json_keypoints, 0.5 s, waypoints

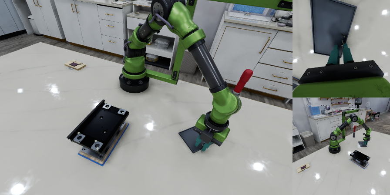R 253 406 20, 0 0 -100, 31 95 0, 17. Camera 607 294 500, -70 -25 -67, -38 92 6
{"arm": {"points": [253.1, 406.0, 139.7, 246.9, 388.6, 19.7, 258.4, 423.7, 19.7]}}

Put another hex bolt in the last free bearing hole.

{"arm": {"points": [255.1, 398.8, 139.0, 260.1, 380.9, 19.0, 249.7, 416.4, 19.0]}}
